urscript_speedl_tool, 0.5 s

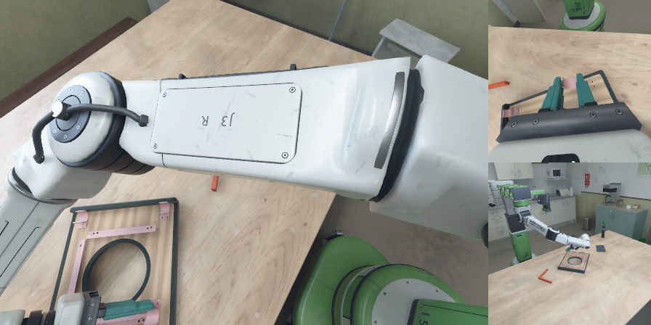R -176 457 -73, 77 63 8, -4 17 -99, 28. Base. Head -57 63. Camera 544, 0 89 45, 100 0 0

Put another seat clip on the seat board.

speedl(in_tool([-0.010, 0.064, 0.012, 0.01, 0.08, -0.36]), a=5)
rq_move(192)
set_base([0.000, 0.000, 0.000])
set_head([0.00, 0.00])
